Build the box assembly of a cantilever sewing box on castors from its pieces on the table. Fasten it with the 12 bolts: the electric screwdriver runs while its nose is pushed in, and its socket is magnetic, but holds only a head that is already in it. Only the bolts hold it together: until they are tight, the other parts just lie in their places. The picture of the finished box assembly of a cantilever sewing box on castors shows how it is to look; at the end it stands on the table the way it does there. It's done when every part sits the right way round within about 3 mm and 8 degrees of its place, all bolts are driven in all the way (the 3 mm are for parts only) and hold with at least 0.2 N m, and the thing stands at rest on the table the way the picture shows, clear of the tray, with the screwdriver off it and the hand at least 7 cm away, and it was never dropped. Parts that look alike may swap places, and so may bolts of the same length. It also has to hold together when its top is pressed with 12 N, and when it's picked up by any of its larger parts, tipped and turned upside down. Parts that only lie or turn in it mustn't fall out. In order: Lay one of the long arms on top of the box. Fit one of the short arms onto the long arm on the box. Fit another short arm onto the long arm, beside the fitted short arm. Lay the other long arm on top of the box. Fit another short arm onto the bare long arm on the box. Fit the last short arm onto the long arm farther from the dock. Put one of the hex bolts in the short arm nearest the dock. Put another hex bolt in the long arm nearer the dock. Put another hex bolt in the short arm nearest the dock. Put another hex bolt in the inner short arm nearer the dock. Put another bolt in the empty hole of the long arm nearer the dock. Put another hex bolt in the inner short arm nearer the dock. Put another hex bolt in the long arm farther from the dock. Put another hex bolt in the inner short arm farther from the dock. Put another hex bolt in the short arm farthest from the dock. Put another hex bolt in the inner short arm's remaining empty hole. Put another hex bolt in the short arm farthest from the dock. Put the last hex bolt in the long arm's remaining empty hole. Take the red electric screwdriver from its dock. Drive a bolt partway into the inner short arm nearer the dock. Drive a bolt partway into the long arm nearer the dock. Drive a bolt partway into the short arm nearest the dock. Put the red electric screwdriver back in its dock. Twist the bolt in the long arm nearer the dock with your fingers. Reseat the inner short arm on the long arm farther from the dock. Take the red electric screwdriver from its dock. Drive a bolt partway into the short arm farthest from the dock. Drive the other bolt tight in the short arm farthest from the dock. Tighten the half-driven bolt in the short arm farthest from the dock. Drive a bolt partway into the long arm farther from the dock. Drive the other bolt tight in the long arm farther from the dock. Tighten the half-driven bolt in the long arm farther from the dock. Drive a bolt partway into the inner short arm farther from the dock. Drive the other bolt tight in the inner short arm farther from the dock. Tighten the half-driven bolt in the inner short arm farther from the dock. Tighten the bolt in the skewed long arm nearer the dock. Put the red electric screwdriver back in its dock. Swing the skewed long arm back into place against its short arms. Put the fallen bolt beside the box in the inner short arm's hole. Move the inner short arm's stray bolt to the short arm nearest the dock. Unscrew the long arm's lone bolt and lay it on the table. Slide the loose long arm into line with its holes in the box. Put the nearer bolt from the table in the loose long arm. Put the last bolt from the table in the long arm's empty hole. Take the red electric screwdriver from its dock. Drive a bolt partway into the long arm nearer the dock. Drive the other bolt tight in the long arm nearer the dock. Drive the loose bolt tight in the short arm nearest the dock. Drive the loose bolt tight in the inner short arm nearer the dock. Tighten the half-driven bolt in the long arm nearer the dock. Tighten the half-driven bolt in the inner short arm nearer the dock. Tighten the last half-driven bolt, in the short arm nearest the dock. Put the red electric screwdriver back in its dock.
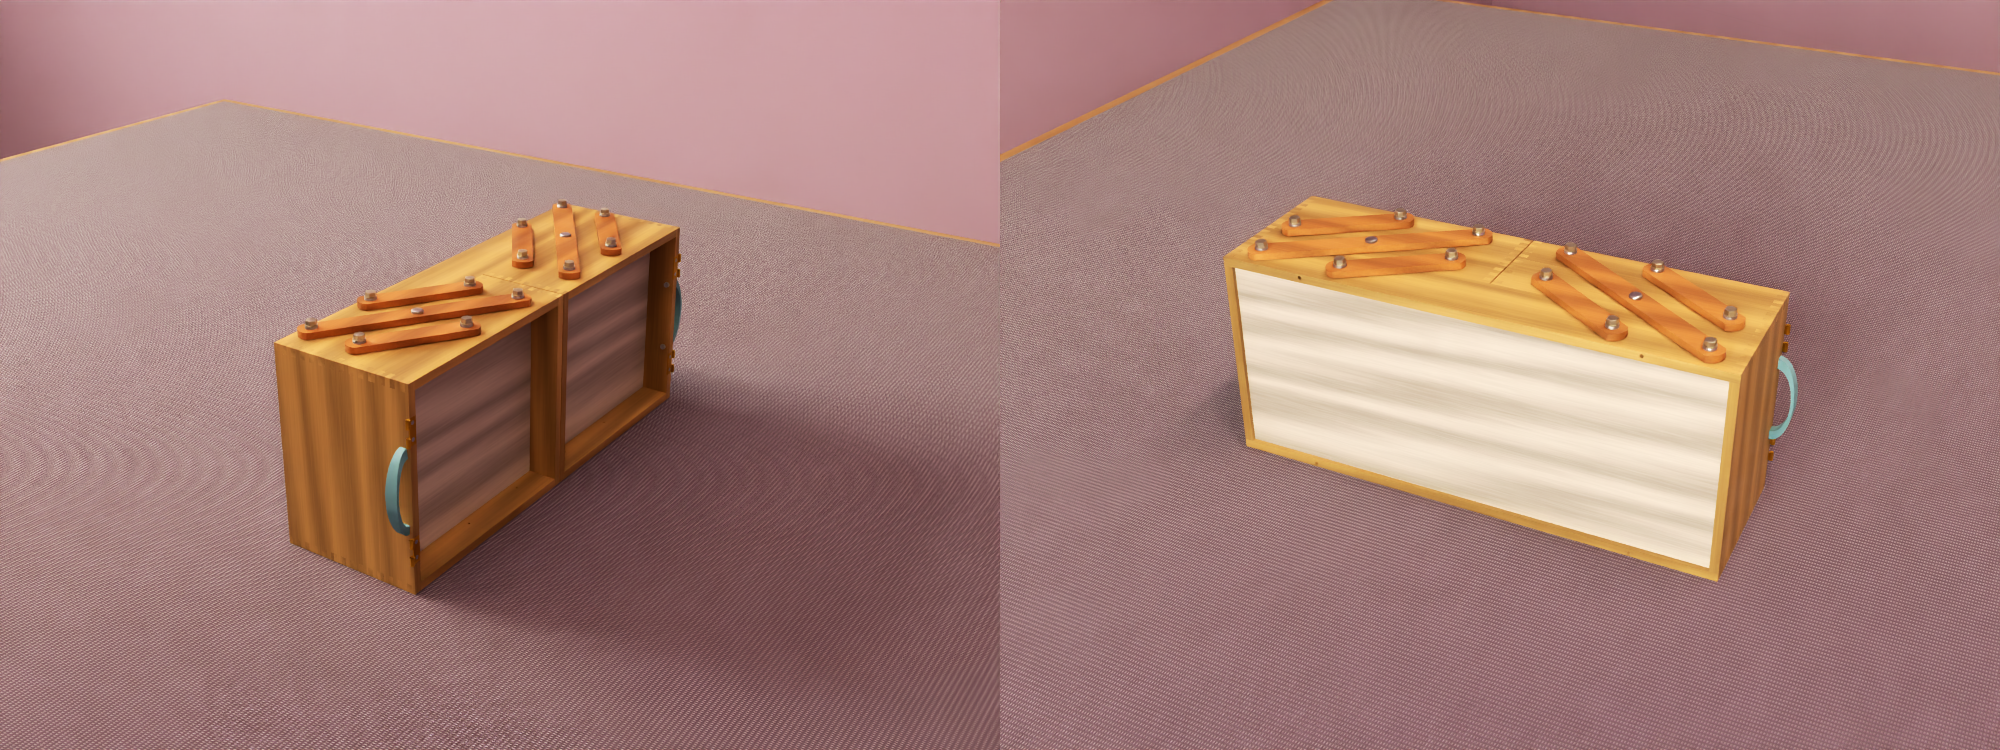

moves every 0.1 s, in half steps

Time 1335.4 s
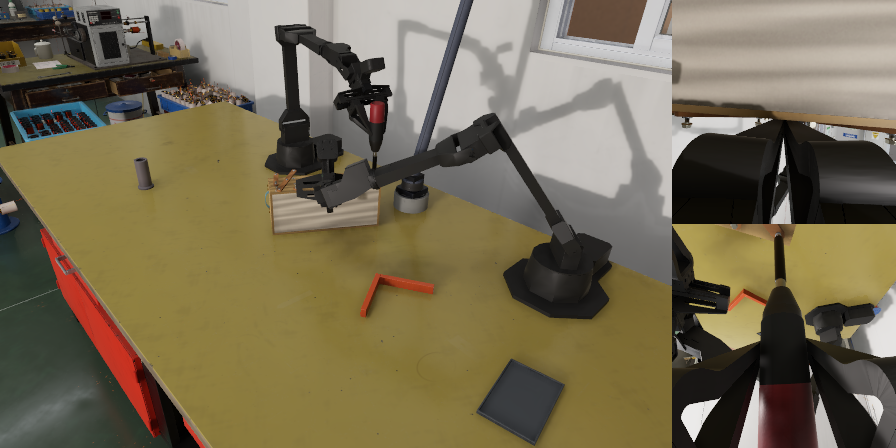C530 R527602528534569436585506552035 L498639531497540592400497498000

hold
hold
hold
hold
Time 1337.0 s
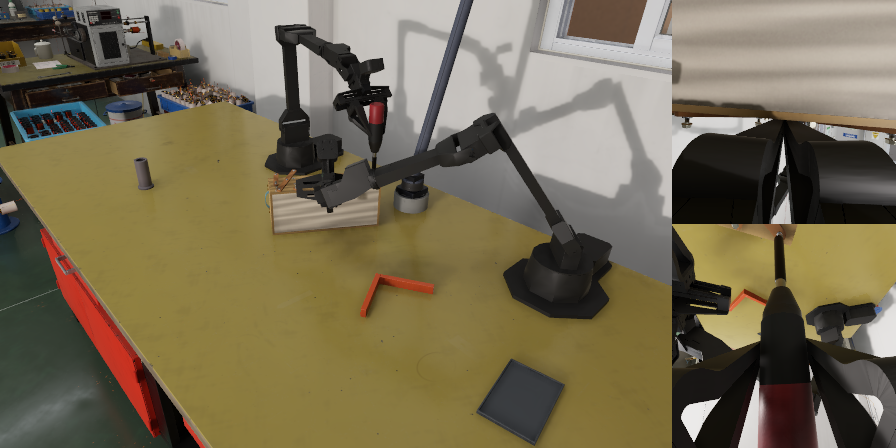C530 R526602527534569436586505551035 L498639531497540592400497498000

R495470487
R496472489
R502476495495500498500
R505482498
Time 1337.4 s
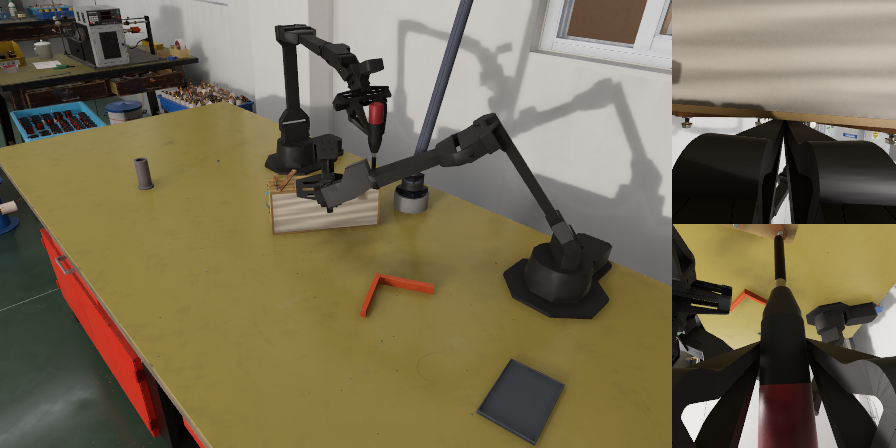C530 R526602527534569436586505551035 L498639531497540592400497498000

R502482496
R499482493
hold
hold
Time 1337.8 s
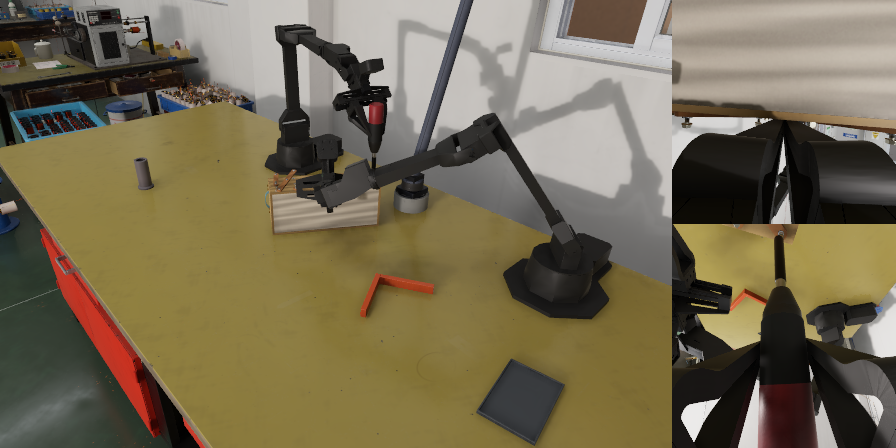C530 R526602527534569436586505551035 L498639531497540592400497498000

R503482497
R506482501
R508482501495498498500
hold
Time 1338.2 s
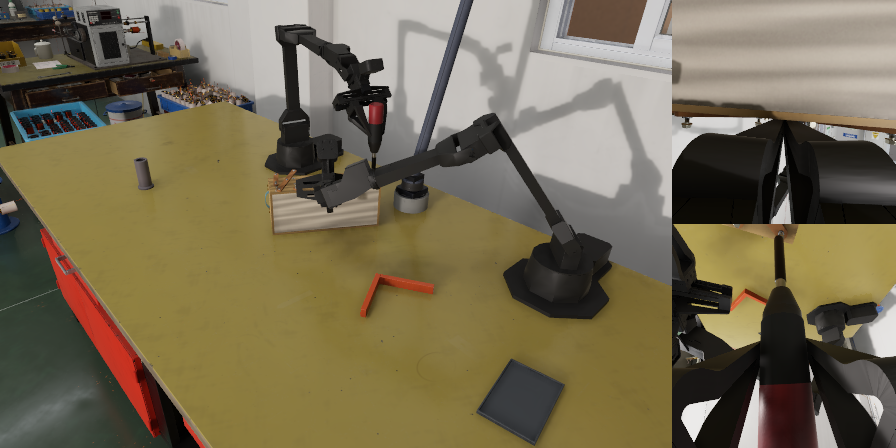C530 R526602527534569436586505551035 L498639531497540592400497498000

hold
hold
R503482499496500498500
R500482496
